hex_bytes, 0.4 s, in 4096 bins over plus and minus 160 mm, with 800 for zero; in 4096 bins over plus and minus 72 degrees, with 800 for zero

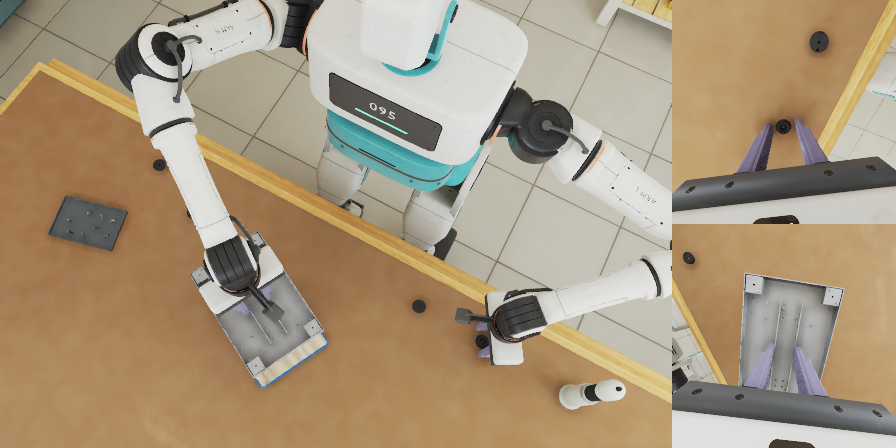R -146 1061 235, 0 100 1, -83 1 -56, 35. L 307 1208 184, 0 100 0, -1 0 100, 42. Base. Camera 1220, 0 94 34, 100 0 0

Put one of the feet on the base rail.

800800800800800800FD28088038017FD7F77F5B13800800800
